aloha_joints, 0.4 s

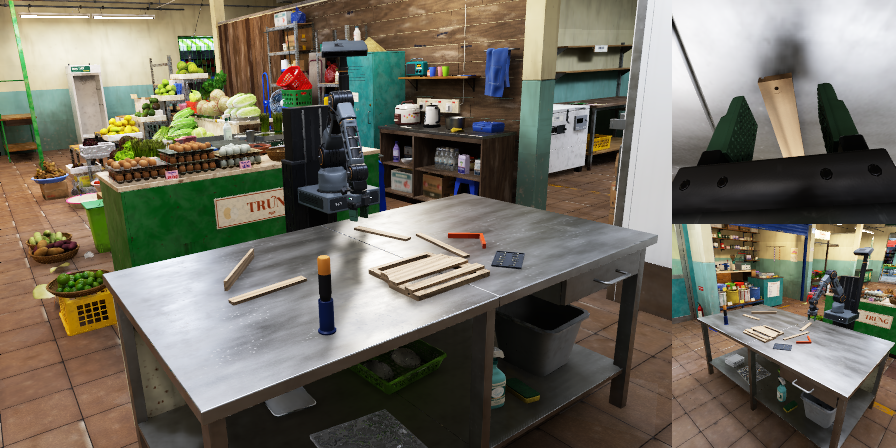R joints 16 28 122 0 30 -30, 423 -103 814, -1 0 -100, -26 97 0, 57. Torso joints 455. Base. Camera 2202 -1342 1415, -81 51 -28, 54 84 -4
[0.277, 0.495, 2.129, -0.003, 0.522, -0.526, 0.60, 0.455, 0.000, 0.000, 0.000]

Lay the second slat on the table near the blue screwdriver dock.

[0.267, 0.579, 2.060, -0.003, 0.506, -0.513, 0.52, 0.455, 0.000, 0.000, 0.000]
